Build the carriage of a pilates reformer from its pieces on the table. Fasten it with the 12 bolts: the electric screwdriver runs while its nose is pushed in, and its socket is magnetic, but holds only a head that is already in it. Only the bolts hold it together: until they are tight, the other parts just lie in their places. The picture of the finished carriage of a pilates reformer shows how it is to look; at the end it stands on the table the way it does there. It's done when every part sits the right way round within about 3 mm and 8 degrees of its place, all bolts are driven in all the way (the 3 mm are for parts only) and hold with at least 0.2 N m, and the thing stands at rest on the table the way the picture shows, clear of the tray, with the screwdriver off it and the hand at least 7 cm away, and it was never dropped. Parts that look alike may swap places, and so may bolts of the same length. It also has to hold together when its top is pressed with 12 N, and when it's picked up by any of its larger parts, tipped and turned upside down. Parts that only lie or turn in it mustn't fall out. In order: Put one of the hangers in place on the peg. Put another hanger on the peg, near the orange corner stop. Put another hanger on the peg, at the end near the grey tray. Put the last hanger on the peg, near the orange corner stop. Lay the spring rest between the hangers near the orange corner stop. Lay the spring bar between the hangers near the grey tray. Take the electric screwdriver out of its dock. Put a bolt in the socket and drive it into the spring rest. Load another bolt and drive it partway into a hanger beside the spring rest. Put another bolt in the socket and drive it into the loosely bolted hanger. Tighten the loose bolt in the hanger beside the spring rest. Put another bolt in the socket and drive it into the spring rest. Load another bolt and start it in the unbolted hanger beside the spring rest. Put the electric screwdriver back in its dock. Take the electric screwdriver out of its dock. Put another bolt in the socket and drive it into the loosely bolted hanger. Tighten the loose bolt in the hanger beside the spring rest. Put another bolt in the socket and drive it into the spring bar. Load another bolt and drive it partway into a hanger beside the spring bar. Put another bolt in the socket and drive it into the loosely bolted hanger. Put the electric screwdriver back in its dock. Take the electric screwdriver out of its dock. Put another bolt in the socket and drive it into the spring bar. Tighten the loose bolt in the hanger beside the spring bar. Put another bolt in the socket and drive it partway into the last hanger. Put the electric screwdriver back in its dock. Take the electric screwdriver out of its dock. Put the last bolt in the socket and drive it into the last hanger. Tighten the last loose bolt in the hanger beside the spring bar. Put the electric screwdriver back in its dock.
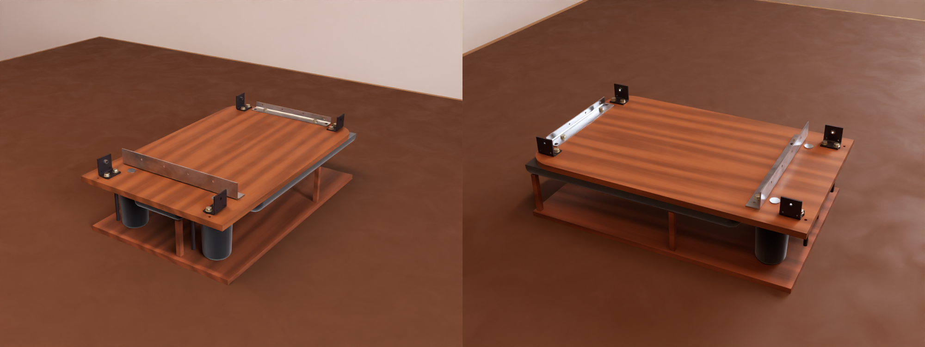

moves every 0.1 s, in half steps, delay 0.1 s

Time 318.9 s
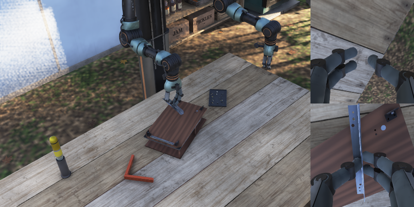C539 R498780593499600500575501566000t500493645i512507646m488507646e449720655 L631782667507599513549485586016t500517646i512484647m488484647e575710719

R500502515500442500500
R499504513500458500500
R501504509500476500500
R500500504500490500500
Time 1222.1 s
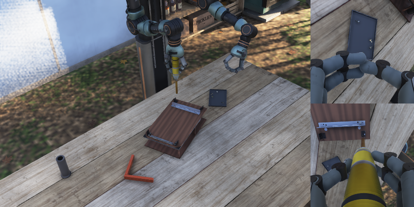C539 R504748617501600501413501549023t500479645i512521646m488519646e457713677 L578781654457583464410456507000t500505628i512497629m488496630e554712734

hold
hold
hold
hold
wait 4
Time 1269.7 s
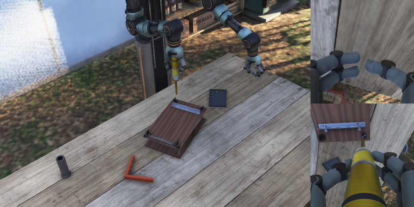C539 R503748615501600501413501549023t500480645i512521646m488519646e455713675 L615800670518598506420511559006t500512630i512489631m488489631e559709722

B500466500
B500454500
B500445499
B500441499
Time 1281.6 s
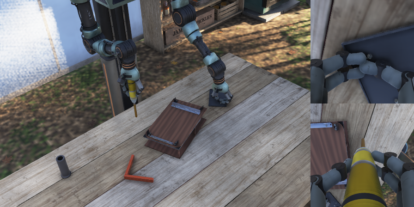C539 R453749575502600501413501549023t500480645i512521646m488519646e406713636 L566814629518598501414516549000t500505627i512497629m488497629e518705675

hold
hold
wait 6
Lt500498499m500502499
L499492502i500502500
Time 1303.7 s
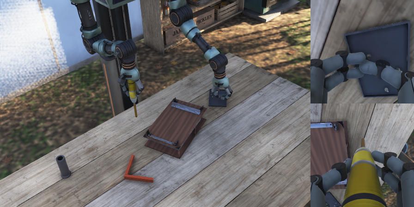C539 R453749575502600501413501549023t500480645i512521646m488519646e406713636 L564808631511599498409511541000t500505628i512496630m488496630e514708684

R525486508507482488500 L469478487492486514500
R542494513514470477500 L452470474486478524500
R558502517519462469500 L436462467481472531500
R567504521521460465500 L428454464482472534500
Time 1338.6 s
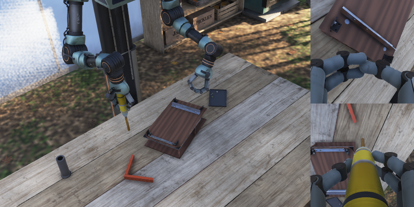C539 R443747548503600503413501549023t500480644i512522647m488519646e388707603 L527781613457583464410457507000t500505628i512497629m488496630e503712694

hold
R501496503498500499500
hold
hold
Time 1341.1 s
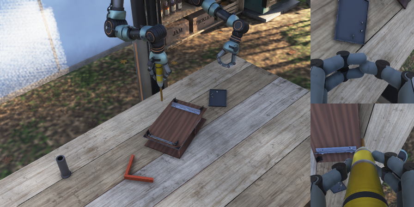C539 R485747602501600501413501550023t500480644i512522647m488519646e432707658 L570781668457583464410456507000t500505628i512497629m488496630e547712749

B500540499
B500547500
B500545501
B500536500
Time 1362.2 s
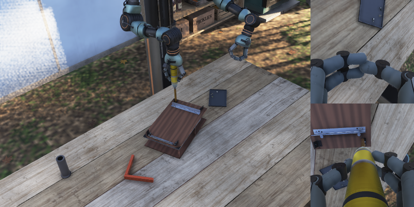C539 R502758613502600501413501550023t500480644i512522647m488519646e450707674 L588781683457583464410457507000t500505628i512497629m488496630e565712764

R499498502
R499500502
hold
R498498504
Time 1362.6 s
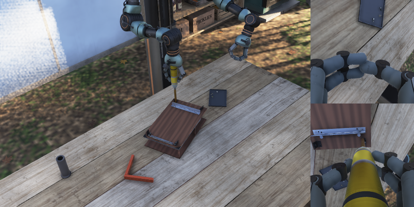C539 R502759613502600501413501550023t500480644i512522647m488519646e450707674 L588781683457583464410457507000t500505628i512497629m488496630e565712764

R498498504
hold
hold
hold
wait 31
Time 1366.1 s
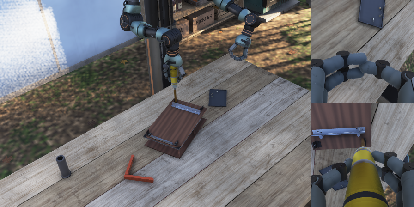C539 R502759613502600501413501550023t500480644i512522647m488518646e450707674 L588781683457583464410457507000t500505628i512497629m488496630e565712764

hold
hold
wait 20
R501498503
R501500503
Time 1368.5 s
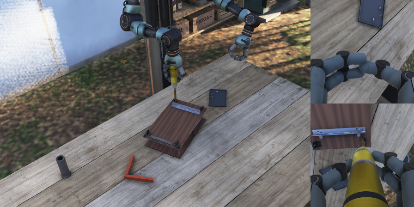C539 R502759613502600501413501550023t500480644i512522647m488519646e450707674 L588781683457583464410457507000t500505628i512497629m488496630e565712764

R499504502
R499508502
R499508502
hold
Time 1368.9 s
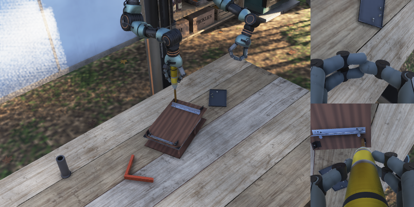C539 R502760613502600501413501550023t500480644i512522646m488518646e450707674 L588781683457583464410457507000t500505628i512497629m488496630e565712764

hold
hold
hold
R498504504
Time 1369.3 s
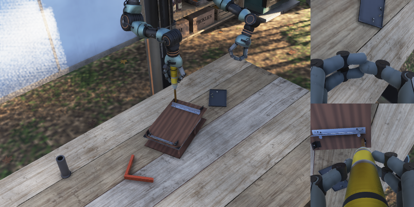C539 R502760613502600501413501550023t500480644i512522646m488518646e450708674 L588781683457583464410457507000t500505628i512497629m488496630e565712764

hold
hold
R499506502
hold
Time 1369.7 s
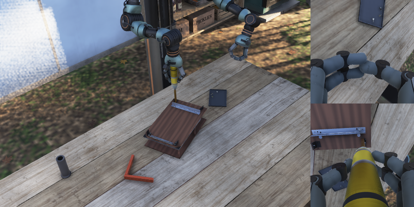C539 R502760613502600501413501550023t500480644i512522646m488518646e450708674 L588781683457583464410457507000t500505628i512497629m488496630e565712764

hold
hold
R499500502
R499494502
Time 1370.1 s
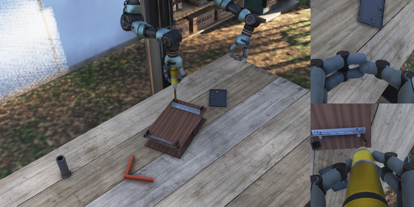C539 R502760613501600501413501550023t500480644i512522646m488518646e451708674 L588781683457583464410457507000t500505628i512497629m488496630e565712764

R499494502
hold
hold
hold
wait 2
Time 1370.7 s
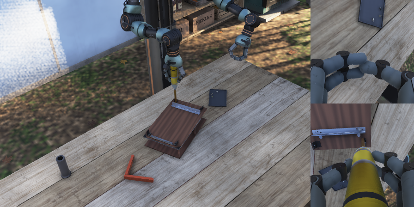C539 R502760613501600501413501550023t500480644i512522647m488518646e450708674 L588781683457583464410457507000t500505628i512497629m488496630e565712764

hold
hold
hold
hold
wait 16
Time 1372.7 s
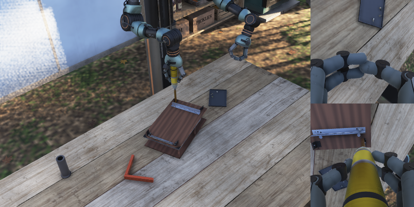C539 R502760613502600501413501550023t500480644i512522647m488518646e450708674 L588781683457583464410457507000t500505628i512497629m488496630e565712764

hold
hold
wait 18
R498496504
R498494504
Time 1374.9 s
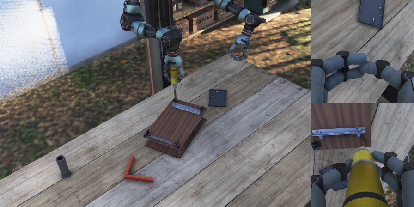C539 R502759613502600501413501550023t500480644i512522647m488518646e450708674 L588781683457583464410457507000t500505628i512497629m488496630e565712764

hold
R499494502
hold
hold
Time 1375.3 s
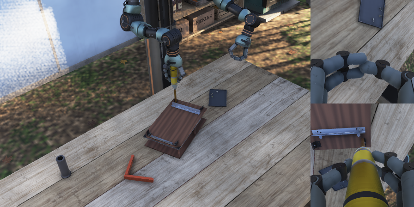C539 R502759613502600501413501550023t500480644i512522647m488518646e450707674 L588781683457583464410457507000t500505628i512497629m488496630e565712764

R501496503
hold
hold
hold
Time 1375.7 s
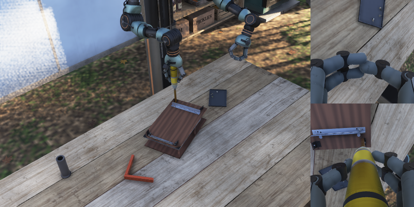C539 R502759613502600501413501550023t500480644i512522647m488518646e450708674 L588781683457583464410457507000t500505628i512497629m488496630e565712764

hold
hold
R498496504
hold
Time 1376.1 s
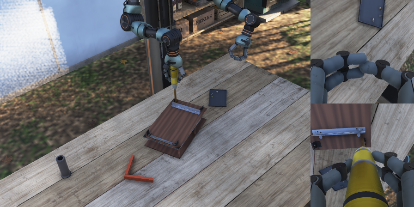C539 R502759613502600501413501550023t500480644i512522647m488518646e450708674 L588781683457583464410457507000t500505628i512497629m488496630e565712764

hold
hold
hold
hold
hold
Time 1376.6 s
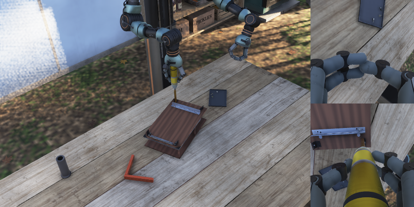C539 R502759613502600501413501550023t500480644i512522647m488518646e450708674 L588781683457583464410457507000t500505628i512497629m488496630e565712764

hold
hold
hold
hold
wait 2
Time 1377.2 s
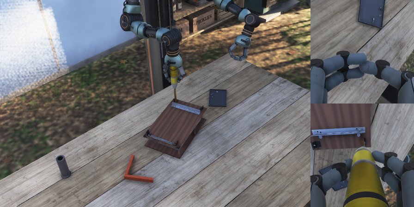C539 R502759613502600501413501550023t500480644i512522647m488518646e450708674 L588781683457583464410457507000t500505628i512497629m488496630e565712764

hold
hold
hold
hold
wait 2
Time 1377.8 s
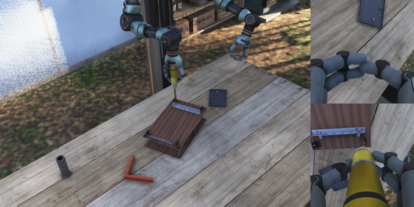C539 R502759613502600501413501550023t500480644i512522647m488518646e450708674 L588781683457583464410457507000t500505628i512497629m488496630e565712764

hold
hold
hold
hold
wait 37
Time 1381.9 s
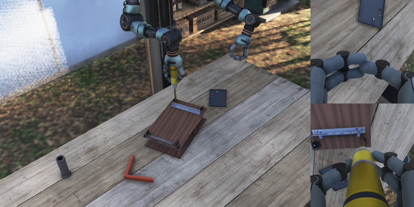C539 R502759613502600501413501550023t500480644i512522647m488518646e450708674 L588781683457583464410457507000t500505628i512497629m488496630e565712764

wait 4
R499498502
R499500502
R501504503
R501508503
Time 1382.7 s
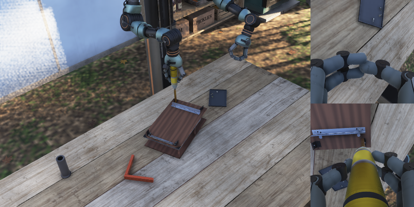C539 R502760613502600501413501550023t500480644i512522646m488518646e450708674 L588781683457583464410457507000t500505628i512497629m488496630e565712764

R499508502
hold
R499506502
hold
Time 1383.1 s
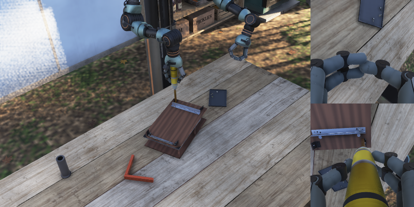C539 R502760613501600501413501550023t500480644i512522646m488519646e451708674 L588781683457583464410457507000t500505628i512497629m488496630e565712764

R499506502
hold
hold
R499506502
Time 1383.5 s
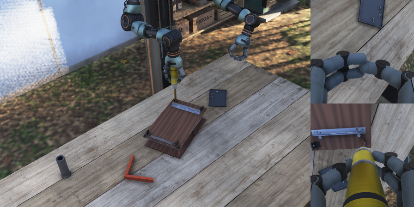C539 R502761613501600501413501550023t500480644i512522646m488519646e451708674 L588781683457583464410457507000t500505628i512497629m488496630e565712764

hold
hold
R497506503
hold
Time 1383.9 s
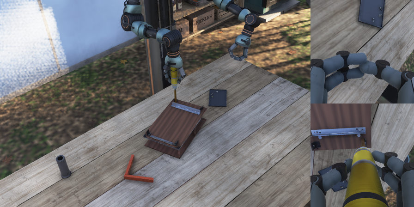C539 R502761613501600501413501550023t500480644i512522646m488519646e451708674 L588781683457583464410457507000t500505628i512497629m488496630e565712764

hold
hold
R498506504
hold
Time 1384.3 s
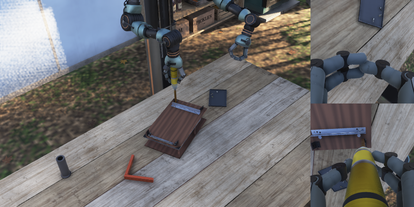C539 R502761613502600501413501550023t500480644i512522646m488519646e451708674 L588781683457583464410457507000t500505628i512497629m488496630e565712764

hold
hold
hold
R499502502
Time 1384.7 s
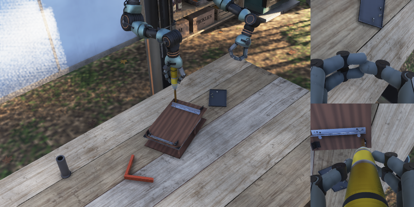C539 R502761613502600501413501550023t500480644i512522646m488519646e451708674 L588781683457583464410457507000t500505628i512497629m488496630e565712764

R499500502
R498498504
R498498504
R499498502
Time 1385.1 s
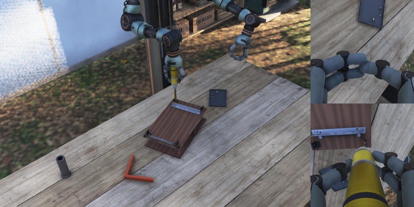C539 R502760613501600501413501550023t500480644i512522646m488518646e451708674 L588781683457583464410457507000t500505628i512497629m488496630e565712764

R499498502
hold
hold
hold
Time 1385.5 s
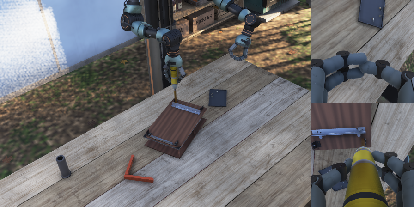C539 R502760613501600501413501550023t500480644i512522646m488518646e451708674 L588781683457583464410457507000t500505628i512497629m488496630e565712764

hold
hold
hold
hold
